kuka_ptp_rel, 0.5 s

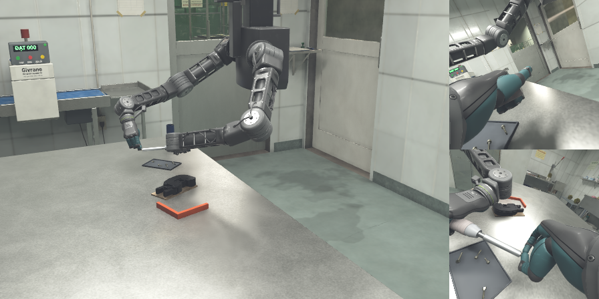R joints 55 4 -59 49 89 -67 -50, 557 82 79, -26 13 -96, 15 98 9, 0, tips 18 40 106, 19 53 108, 7 45 63, -10 43 55. L joints 24 45 -54 95 117 -67 -82, 350 95 43, -29 -42 -86, 12 88 -47, 0, tips 67 -94 79, 21 -44 82, 5 -42 77, -11 -41 74. Torso joints 361. Base. Camera 699 2073 700, -24 -92 -30, -97 26 -1

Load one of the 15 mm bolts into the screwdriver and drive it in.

R: GRIP(0.2)
R: SET_index({index_x -0.2, index_y -0.1, index_z -1.1})
L: PTP_REL {A1 0.00, A2 0.13, A3 0.08, A4 0.14, A5 0.06, A6 -0.05, A7 0.06}
